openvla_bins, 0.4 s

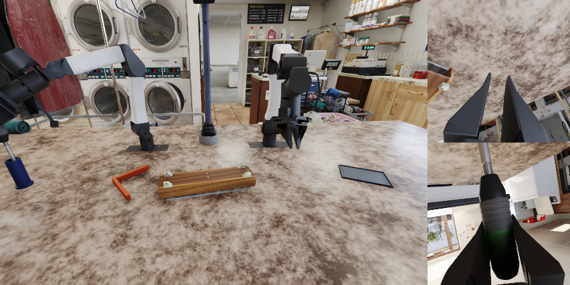R -670 -53 585, -68 66 -33, 64 31 -70, 33. L 264 10 625, -2 100 4, 70 4 -71, 20. Camera 1167, -1 -91 -41

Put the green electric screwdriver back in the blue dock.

130 157 143 128 128 128 77 128 128 128 128 128 128 70
